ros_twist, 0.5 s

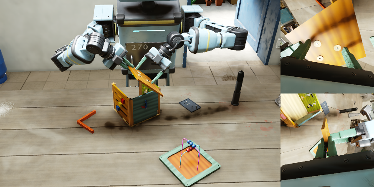R 439 -101 390, -23 67 -70, -24 66 71, 7. L 453 -30 356, 24 -66 -71, 45 72 -52, 87. Base. Camera 1605 -61 1049, -82 0 -57, 2 100 -2

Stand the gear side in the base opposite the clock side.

right_twist: {linear: {x: 0.000, y: 0.000, z: 0.000}, angular: {x: 0.00, y: 0.00, z: 0.00}}
right_gripper: {position: 0.000}
left_twist: {linear: {x: -0.020, y: 0.087, z: 0.076}, angular: {x: 0.00, y: 0.00, z: 0.00}}
left_gripper: {position: 0.087}
cmd_vel: {linear: {x: 0.000, y: 0.000}, angular: {z: 0.000}}
